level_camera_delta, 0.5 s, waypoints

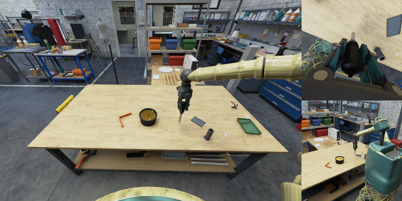R 232 517 581, 2 99 -14, 99 0 13, 33. Base. Camera 795, 0 62 79, 100 0 0

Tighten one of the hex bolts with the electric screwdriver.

R323502555501500500482
